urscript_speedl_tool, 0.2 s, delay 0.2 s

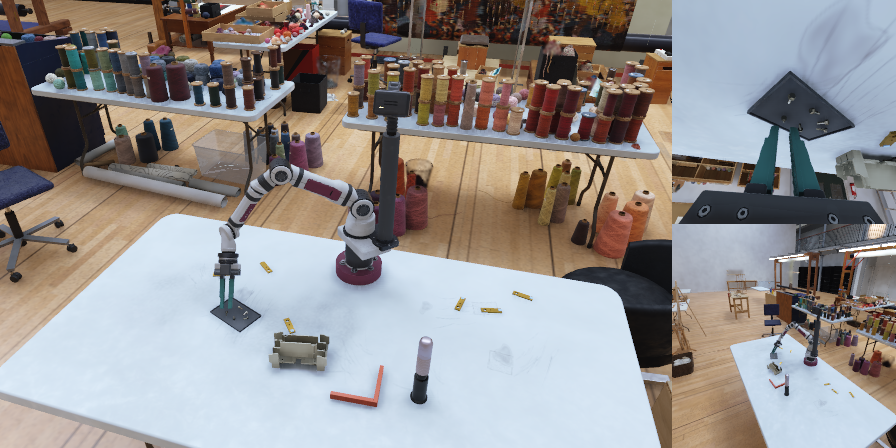R -366 1137 1244, -2 78 -63, 100 0 -3, 15. Camera 1174, 0 55 84, 100 0 0

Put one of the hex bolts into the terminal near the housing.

speedl(in_tool([0.019, 0.000, 0.025, -0.03, 0.00, -0.03]), a=5)
rq_move(207)
